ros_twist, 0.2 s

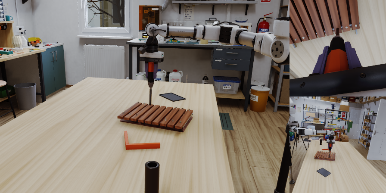R 773 -287 196, 0 1 -100, 97 -23 0, 31. Base. Camera 604 1042 494, 14 -95 -29, -99 -15 1

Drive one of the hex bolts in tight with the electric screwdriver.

twist: {linear: {x: 0.000, y: 0.000, z: 0.000}, angular: {x: 0.00, y: 0.00, z: 0.00}}
gripper: {position: 0.000}
cmd_vel: {linear: {x: 0.000, y: 0.000}, angular: {z: 0.00}}
